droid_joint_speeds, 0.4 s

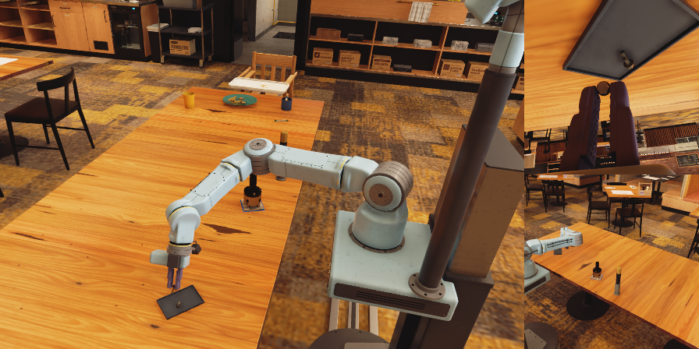R joints 21 92 76 88 -94 61 -46, 602 255 57, -2 45 -89, -100 -3 1, 10. Torso joints 578. Base. Camera 219 992 881, 17 -85 -49, -97 -22 4

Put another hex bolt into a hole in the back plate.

[0.27, -0.30, -0.22, 0.39, -0.26, 0.18, 0.61, 0.99, 0.025, 0.000, 0.000, 0.000]
